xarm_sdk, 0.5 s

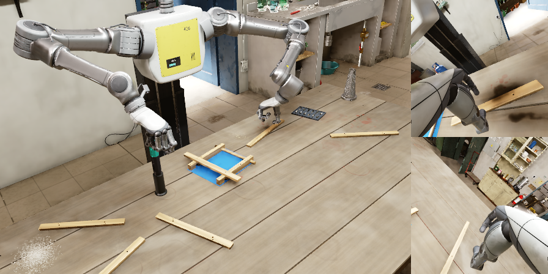R 584 -401 284, 0 0 -100, 96 27 0, 21, tips 15 25 122, 17 77 123, 7 47 81, -11 43 71. L 399 270 61, -1 -1 -100, 93 37 -1, 23, tips 15 -24 122, 17 -78 124, 7 -47 80, -11 -44 71. Base. Camera 1450 -845 876, -71 50 -50, 61 79 -7
right.set_servo_cartesian([583.8, -401.5, 284.1, 179.9, 0.2, 105.8])
right.set_gripper_position(172)
right.move_thumb(15.4, 24.5, 122.2)
right.move_index(17.2, 76.6, 123.4)
right.move_middle(7.0, 46.9, 80.6)
right.move_ring(-10.5, 43.2, 71.4)
left.set_servo_cartesian([398.6, 269.6, 61.2, -179.3, 0.2, 111.4])
left.set_gripper_position(185)
left.move_thumb(15.3, -23.8, 122.1)
left.move_index(17.0, -77.8, 123.6)
left.move_middle(7.1, -47.4, 80.2)
left.move_ring(-10.7, -43.8, 70.9)
base.move(0.0, 0.0, 0.0)

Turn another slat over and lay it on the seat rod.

right.set_servo_cartesian([595.0, -398.2, 250.3, 179.2, 0.5, 90.2])
right.set_gripper_position(171)
right.move_thumb(15.5, 24.0, 122.3)
right.move_middle(7.0, 46.9, 80.7)
right.move_ring(-10.5, 43.2, 71.9)
left.set_servo_cartesian([421.4, 291.3, 85.5, -179.4, -0.1, 132.8])
left.set_gripper_position(187)
left.move_thumb(15.8, -24.3, 121.9)
left.move_index(17.0, -77.9, 123.6)
left.move_middle(7.1, -47.4, 80.3)
left.move_ring(-10.7, -43.8, 71.0)
base.move(-0.1, -0.1, 0.0)
